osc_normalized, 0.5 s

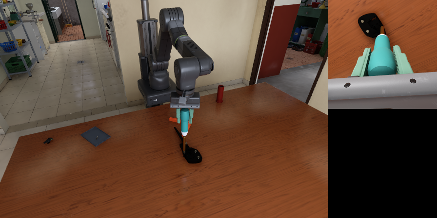R 709 -97 219, -1 1 -100, -43 -90 0, 37. Base. Camera 1305 -374 703, -80 25 -55, 33 94 -4

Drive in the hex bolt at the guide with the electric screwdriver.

[-0.005, 0.016, -0.064, 0.000, 0.000, 0.000, 0.97, 0.000, 0.000, 0.000]
